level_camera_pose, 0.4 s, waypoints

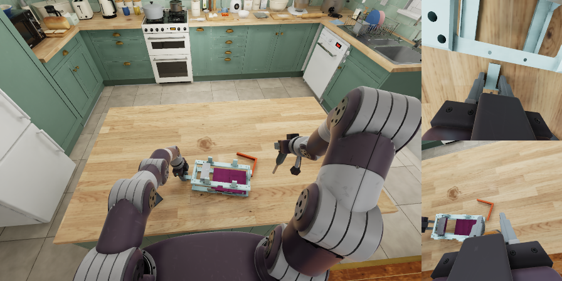R 301 599 478, -5 77 64, 100 0 7, 35. L -152 935 518, 17 98 -3, -11 -1 -99, 33. Base. Camera 949, 0 76 64, 100 0 0
R575650369495577564600500507035 L462734380517598497489499401033 B500500500

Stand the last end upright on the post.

R575650369496577564600500507031 L462734380517598497489499401028
